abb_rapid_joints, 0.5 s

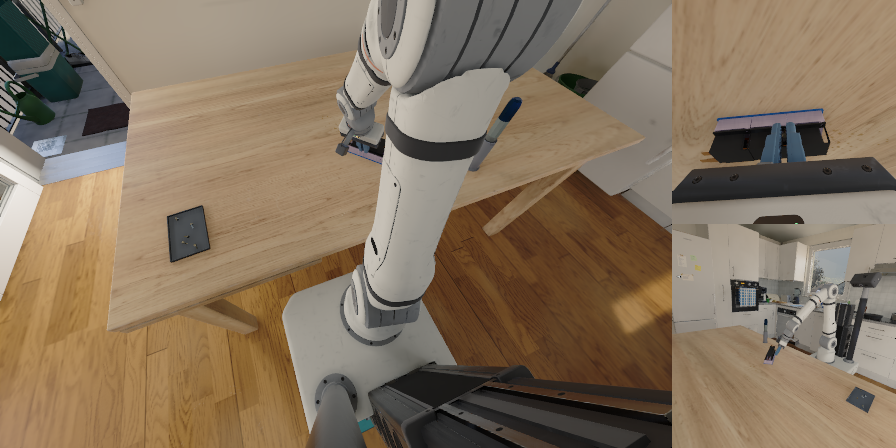R joints 13 7 128 -29 28 -120, 486 -153 816, 27 -30 -91, 75 66 1, 6. Torso joints 291. Base. Camera -13 126 1307, 48 -18 -86, -35 -94 0
MoveAbsJ [13.2,6.9,127.9,-29.5,28.4,-119.8], vmax, fine, tool0;
g_MoveTo 6.0;
Set_torso [291.4];
Set_base [0.0,0.0,0.0];

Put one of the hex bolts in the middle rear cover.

MoveAbsJ [13.8,8.8,126.6,-31.4,28.1,-118.4], vmax, fine, tool0;
g_MoveTo 5.0;
